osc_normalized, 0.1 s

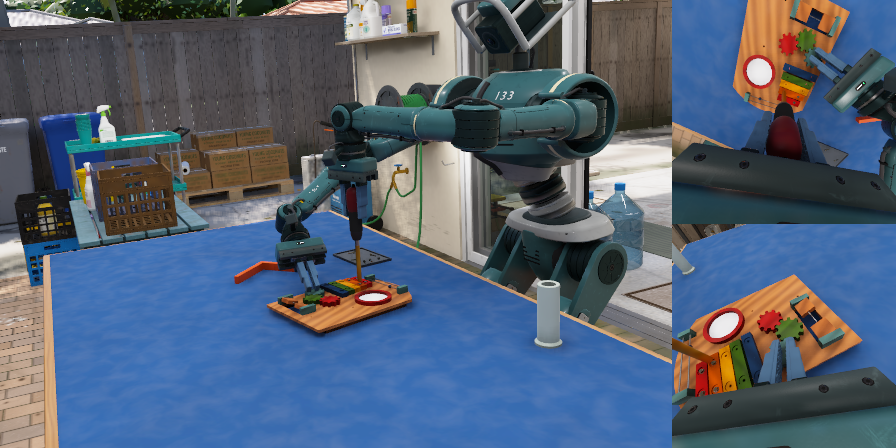R 598 -3 42, 7 83 -56, 100 -9 0, 8. L 491 17 196, -1 -1 -100, 34 -94 0, 34. Base. Camera 1083 1354 520, -37 -90 -23, -92 39 -7

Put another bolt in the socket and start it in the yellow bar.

[-0.004, -0.024, 0.059, 0.000, 0.000, 0.000, 0.84, 0.002, -0.001, 0.034, 0.000, 0.000, 0.000, 0.99, 0.000, 0.000, 0.000]
